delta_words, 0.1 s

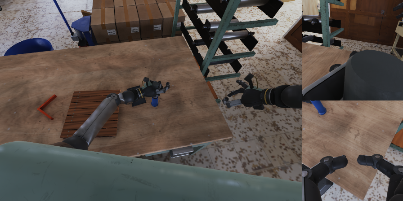R 349 526 336, -45 76 47, 74 2 67, 14, tips 0 -17 129, 23 103 129, 0 15 130, -23 103 129. L 89 599 475, 92 -5 38, 38 -2 -93, 0, tips 0 4 140, 23 33 53, 0 18 77, -23 35 49. Base. Camera 769, 0 86 52, 100 0 0

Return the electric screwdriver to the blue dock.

R right 0t500500500i500501499m500500500 L right 0 tipaway 0t500555510i500494570m500512541r500492573 B500500500
